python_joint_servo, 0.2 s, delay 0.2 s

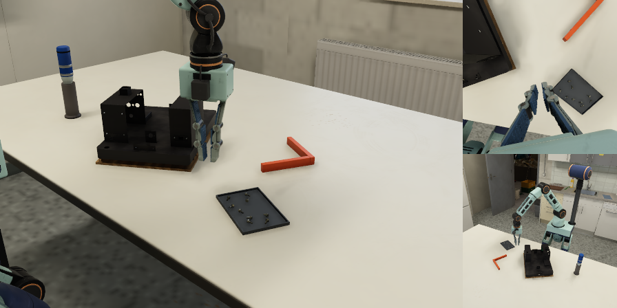R joints 32 35 -1 102 1 43 -63, 447 -271 85, 1 0 -100, 48 -87 0, 13. Torso joints 308. Base. Camera -203 -953 514, 66 62 -42, 69 -73 0
arm.servo_j([0.564, 0.609, -0.020, 1.783, 0.026, 0.751, -1.105])
arm.gripper.move(0.013)
torso.move(0.308)
base.move(0.000, 0.000, 0.000)

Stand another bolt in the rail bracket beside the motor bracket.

arm.servo_j([0.656, 0.775, -0.030, 1.559, 0.024, 0.807, -1.177])
arm.gripper.move(0.011)
